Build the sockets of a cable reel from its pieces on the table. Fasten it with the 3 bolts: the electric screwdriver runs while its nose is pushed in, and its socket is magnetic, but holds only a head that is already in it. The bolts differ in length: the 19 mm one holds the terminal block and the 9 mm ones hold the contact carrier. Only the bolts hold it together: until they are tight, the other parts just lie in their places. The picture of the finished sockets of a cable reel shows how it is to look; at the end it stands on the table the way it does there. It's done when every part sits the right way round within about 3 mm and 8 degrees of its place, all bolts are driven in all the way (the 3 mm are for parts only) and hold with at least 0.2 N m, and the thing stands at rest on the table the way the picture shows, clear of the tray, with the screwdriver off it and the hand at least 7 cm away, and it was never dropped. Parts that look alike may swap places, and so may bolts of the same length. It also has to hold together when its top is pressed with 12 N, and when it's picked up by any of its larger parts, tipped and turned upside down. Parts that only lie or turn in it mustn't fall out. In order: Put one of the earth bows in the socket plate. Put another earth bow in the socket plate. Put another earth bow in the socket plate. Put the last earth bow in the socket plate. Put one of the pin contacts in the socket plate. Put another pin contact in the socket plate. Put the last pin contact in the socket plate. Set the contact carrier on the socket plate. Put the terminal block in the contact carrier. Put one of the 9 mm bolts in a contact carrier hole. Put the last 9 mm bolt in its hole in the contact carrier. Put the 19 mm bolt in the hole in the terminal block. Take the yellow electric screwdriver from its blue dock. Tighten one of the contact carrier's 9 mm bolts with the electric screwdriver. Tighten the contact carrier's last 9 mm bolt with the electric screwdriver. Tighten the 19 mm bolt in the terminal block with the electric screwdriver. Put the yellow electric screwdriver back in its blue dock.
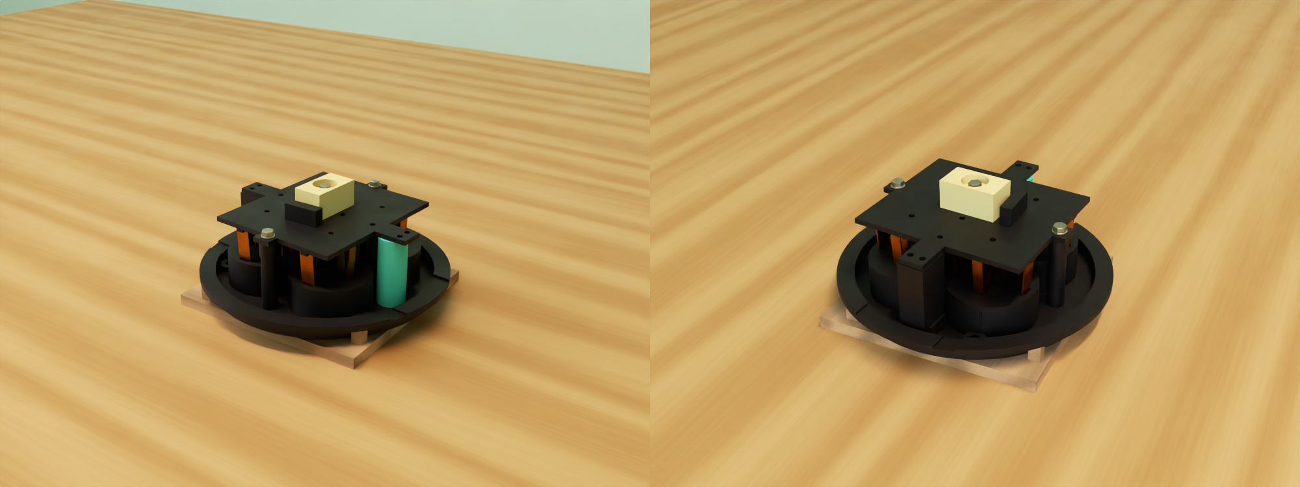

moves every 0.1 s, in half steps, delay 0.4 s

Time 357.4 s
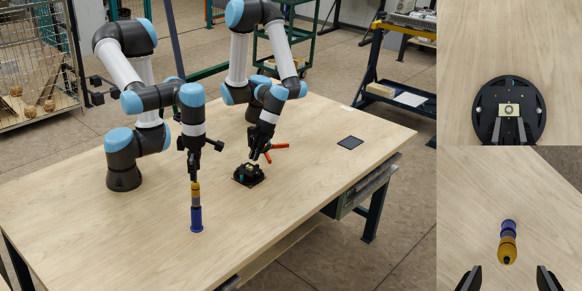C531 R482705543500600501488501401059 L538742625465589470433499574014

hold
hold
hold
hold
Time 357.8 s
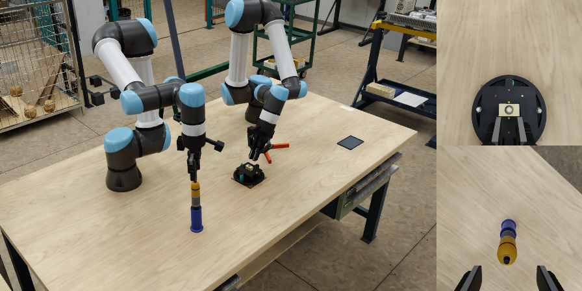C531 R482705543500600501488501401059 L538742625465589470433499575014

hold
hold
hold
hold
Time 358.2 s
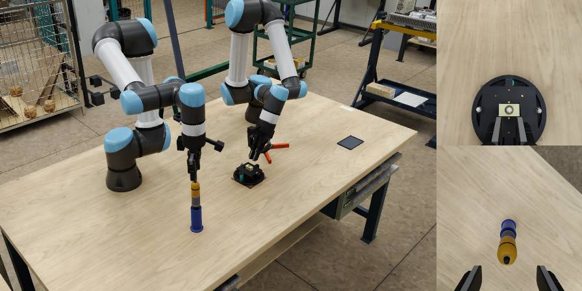C531 R482705543500600501488501401059 L538742625465589470433499574014

hold
hold
hold
hold
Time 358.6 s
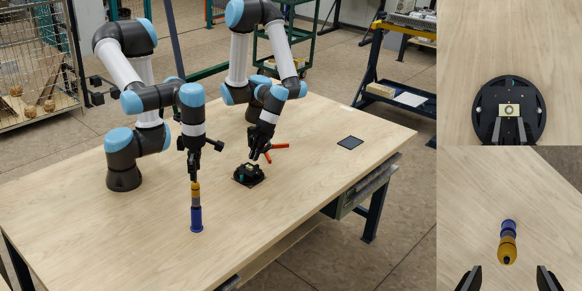C531 R482705543500600501488501401059 L538742625465589470433499574014

hold
hold
hold
hold
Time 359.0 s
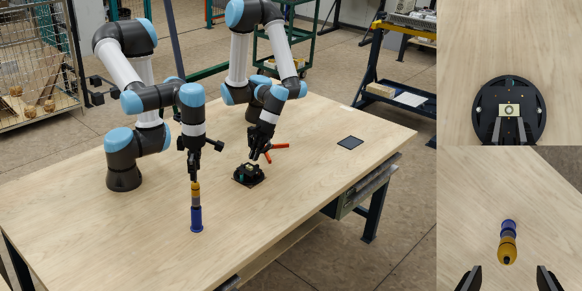C531 R482705543500600501488501401059 L538742625465589470433499574014

hold
hold
hold
hold
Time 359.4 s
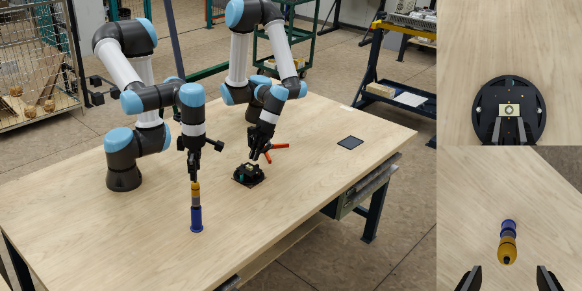C531 R482705543500600501488501401059 L538742625465589470433499574014

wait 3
R498508501
R498520504
R498536504
R498548504
R497556502
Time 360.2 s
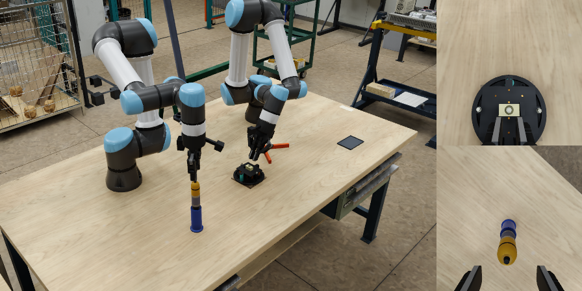C531 R482705543500600501488501401059 L538742625465589470433499574014

R499558503
R501554502
R501546502
R500532500
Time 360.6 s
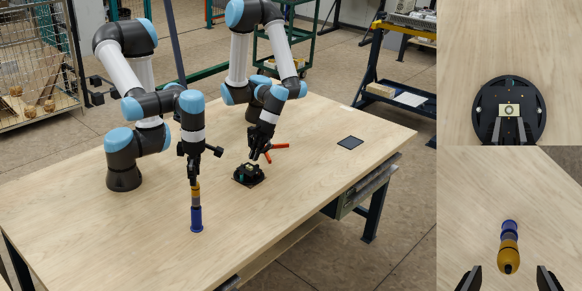C531 R481712544500600501488501401059 L538742625465589470433499575014

R500522500
R500510500
hold
hold
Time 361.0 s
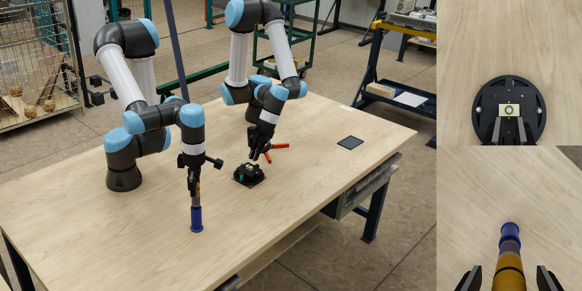C531 R481723544500600501488501401059 L538742625465589470433499575014

R500500500500500500460
R500500500500500500460
R500500500500500500460
R501500502500500500470
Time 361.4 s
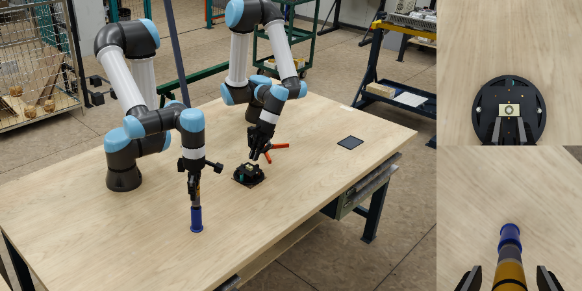C531 R481727544500600501488501401059 L538742625465589470433499575014

hold
hold
hold
hold
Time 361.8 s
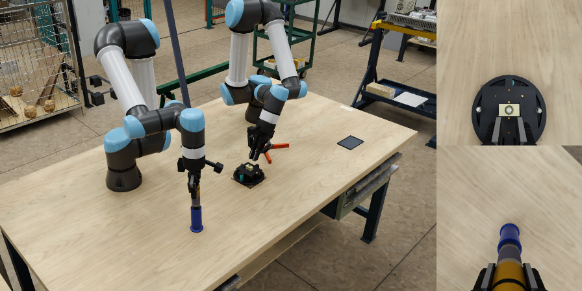C531 R481726544500600500488500401030 L538742625465589470433499575014

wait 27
L500500500500500500493
R500490500 L501500502502494503500
R500474500 L504498502505484509500
R500448500 L506498506510466517500
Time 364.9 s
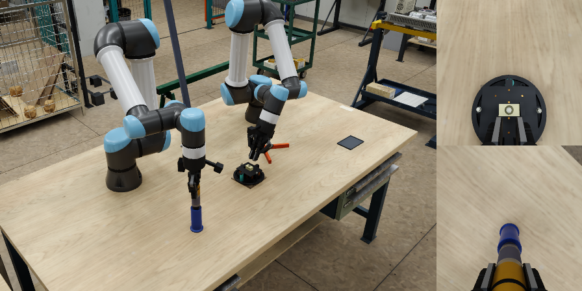C531 R481726544500600500488500401030 L538742625465589470433499575014

R499420498 L509496508515450526500
R500402500 L510496510518442531500
R501396502 L510494510519440533500
R518420519 L510496510520440535500
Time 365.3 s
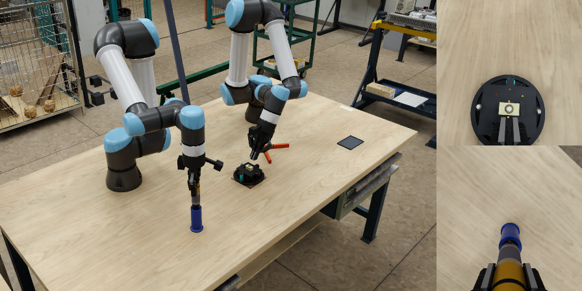C531 R481723545500600501488501401030 L538742625464588469427494568004

R543454547 L513496511522440538500
R560480567 L512494509525442539500
R564490574 L509494508525444539500
R566496577 L509496508525444539500
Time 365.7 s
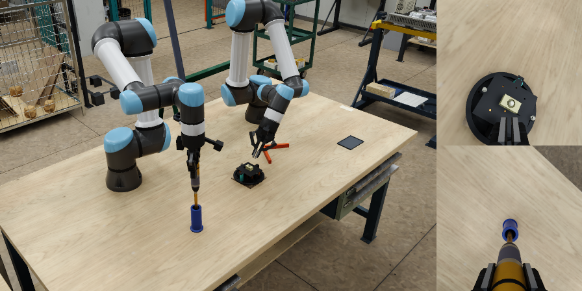C531 R482703545501600500488500401030 L541741627459584464410468529004

R567500579 L510496510528444539500
R565500576 L510496510528446539500
R568500576 L512494509529448541500
R569500575 L512494509530448543500
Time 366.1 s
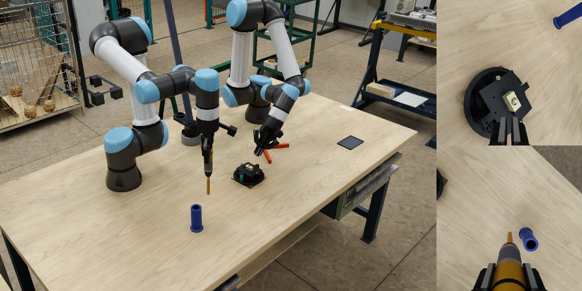C531 R494699560499600500488500401030 L543739629452578459421442482004

R571500574 L512494509530448543500
R571502574 L511496512531450545500
R568500574 L510496510531454545500
R571498579 L512494509533454545500
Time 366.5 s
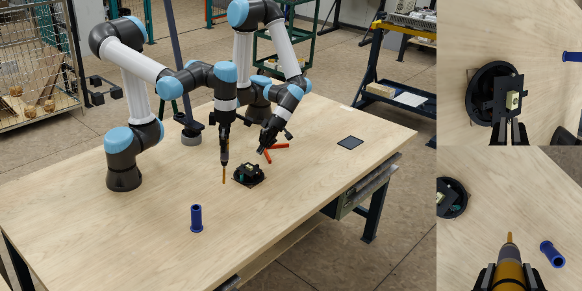C531 R508699577499600500488500401030 L546738632448572454456431443004

R569498578 L512494509533454545500
R565500576 L510494510534456547500
R564504574 L510494510535456549500
R552518562 L508500507536458546500
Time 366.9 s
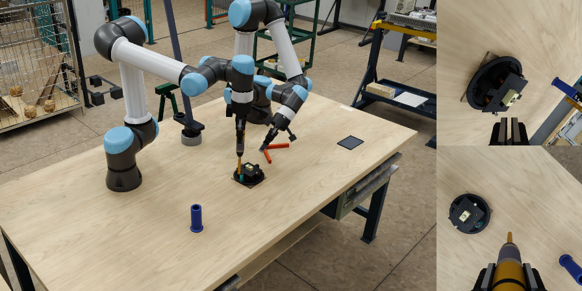C531 R523700593499600500488500401030 L548737634443565450504441419004

R539534542 L501506502536460546500
R521534520502500496500 L489520488527472538500
R508526507 L474536476515484521500
R502514499 L472536475505494509500
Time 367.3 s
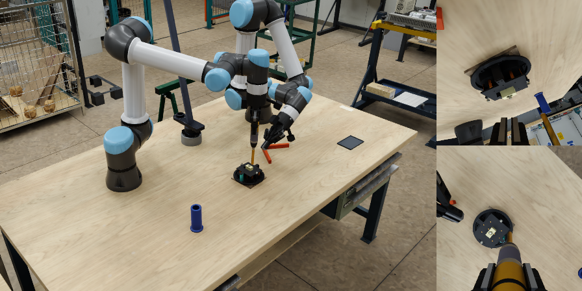C531 R537700609499600500488500401030 L551736636439558446548473417004

L479524484
L489512493
hold
L500502500500500500500
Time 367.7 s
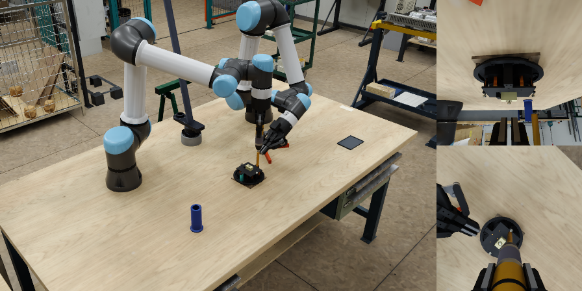C531 R541707614500600501488501401030 L547741633436553444566500425004

hold
L500500500
hold
hold
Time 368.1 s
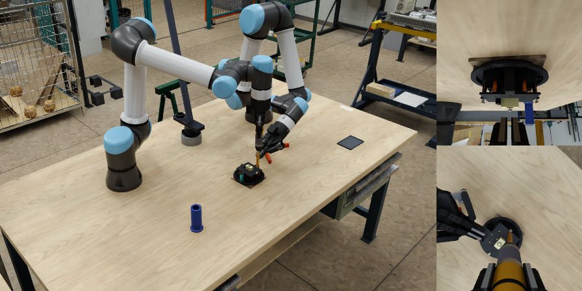C531 R541708613501600501488501401030 L545744631436553444566500425004

L495506496
L487516489
L481524483
L482528481
L485522486
L492514493
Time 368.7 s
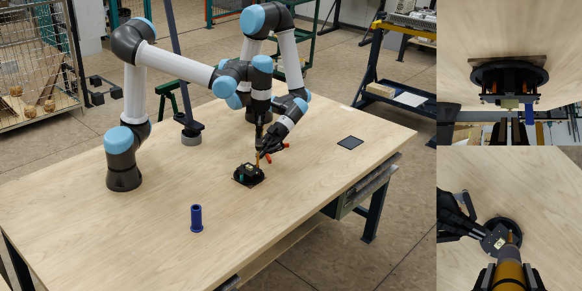C531 R541708613500600501488501401030 L544745631436553444566500425004

L496506498
hold
hold
L500500500
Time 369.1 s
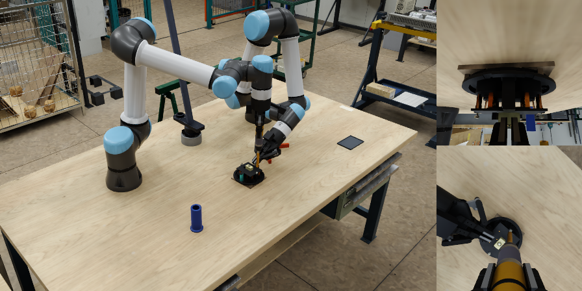C531 R541708613500600501488501401030 L541750627436553444566500425004

hold
L500502500
L500504500
L500504500
L500504500
hold
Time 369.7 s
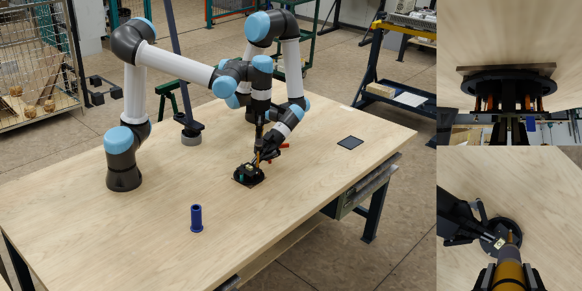C531 R541708613501600501488501401030 L540750627436553444566500425004

L500504500
hold
L500506500
hold
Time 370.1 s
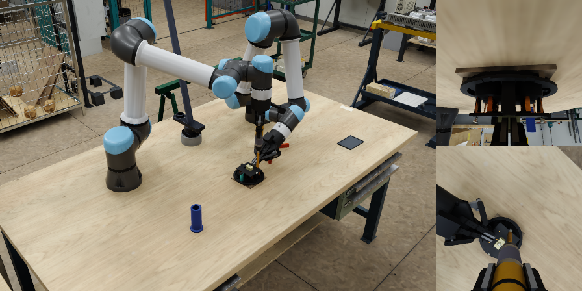C531 R541708613501600501488501401030 L540751627436553444566500425002

hold
hold
hold
L500504500502498499500
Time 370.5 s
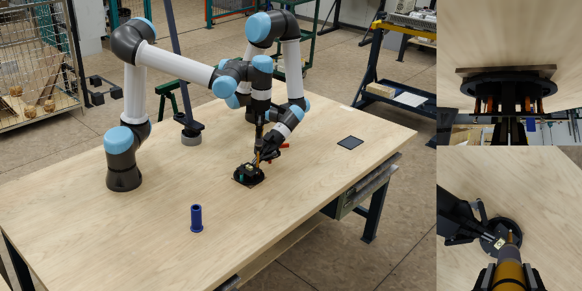C531 R541708613501600501488501401030 L540751627436552444566500425002

hold
hold
hold
L500506500
hold
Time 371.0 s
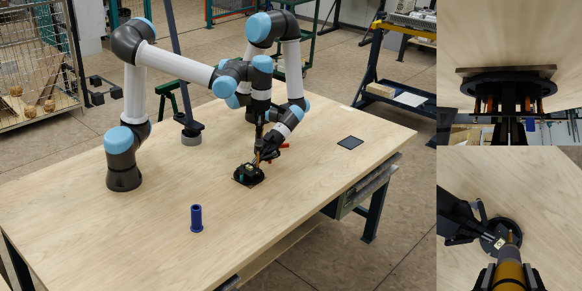C531 R541708613501600501488501401030 L540751627436553444567500425002

L500504500
hold
hold
R499506498
R498514497 L500506500
